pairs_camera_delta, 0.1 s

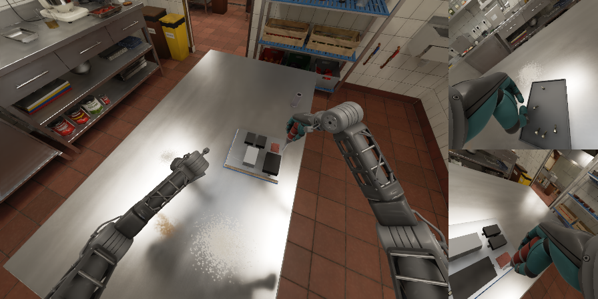R 292 -65 641, -2 55 83, -20 -82 54, 27, tips 15 24 124, 23 65 125, 6 66 125, -10 43 55. L -196 104 738, -2 52 86, 92 34 -19, 1, tips 17 -35 106, 18 -59 108, 6 -43 74, -10 -40 66. Base. Head 0 58. Camera 1476, 0 -52 -85

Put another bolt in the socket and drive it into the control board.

R: position x=+6 y=+7 z=+25 rotation rx=+0.3 ry=+0.2 rz=+0.0 grip=-15 thumb thumb_x=+2 thumb_y=+31 thumb_z=-11 index index_x=-2 index_y=-14 index_z=-4 middle middle_x=+0 middle_y=-15 middle_z=-7 ring ring_x=+0 ring_y=+0 ring_z=+0 | L: position x=+0 y=+0 z=+0 thumb thumb_x=+0 thumb_y=+1 thumb_z=+1 index index_x=+0 index_y=+0 index_z=+0 middle middle_x=+0 middle_y=+0 middle_z=+0 ring ring_x=+0 ring_y=+0 ring_z=+0
